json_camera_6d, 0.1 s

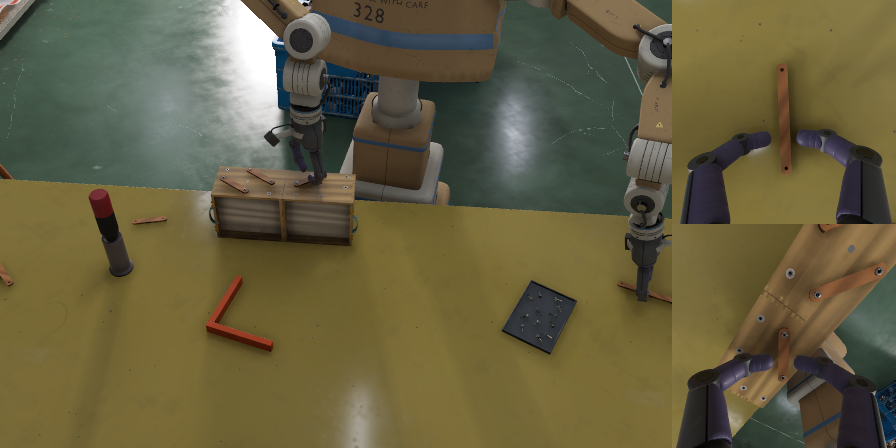R -58 -98 1360, -1 72 70, -49 -61 62, 21, tips 0 -19 130, 0 18 131. L 616 127 1320, 26 78 57, -44 63 -65, 26, tips 0 21 130, 0 -21 131. Base. Camera 1781, 1 -71 -70
{"right": {"position": [-0.058, -0.098, 1.360], "rotation": [-0.873, 0.334, -0.355, -0.487, -0.614, 0.621], "gripper": 0.021, "thumb": [0.000, -0.019, 0.130], "index": [0.000, 0.018, 0.131]}, "left": {"position": [0.616, 0.127, 1.320], "rotation": [0.861, 0.080, -0.503, -0.436, 0.627, -0.646], "gripper": 0.026, "thumb": [0.000, 0.021, 0.130], "index": [0.000, -0.021, 0.131]}, "base": [0.000, 0.000, 0.000]}

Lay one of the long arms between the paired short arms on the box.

{"right": {"position": [-0.058, -0.098, 1.360], "rotation": [-0.873, 0.334, -0.355, -0.487, -0.614, 0.621], "gripper": 0.021, "thumb": [0.000, -0.019, 0.130], "index": [0.000, 0.018, 0.131]}, "left": {"position": [0.618, 0.133, 1.325], "rotation": [0.861, 0.080, -0.503, -0.436, 0.626, -0.646], "gripper": 0.015, "thumb": [0.000, 0.016, 0.128], "index": [0.000, -0.013, 0.128]}, "base": [0.000, 0.000, 0.000]}
